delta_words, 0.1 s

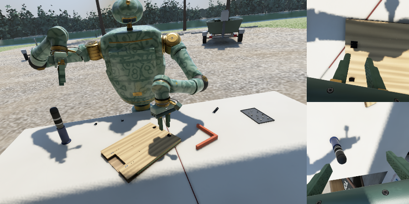R -437 211 723, -1 91 -42, 55 -35 -76, 110. L 13 458 668, 0 100 -1, -83 0 -56, 30. Base. Camera 534, -4 44 90, 100 9 0

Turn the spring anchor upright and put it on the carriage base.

R right 0 L right 17 down 1 away 12 tipnear 2 ccw 10 tipright 1
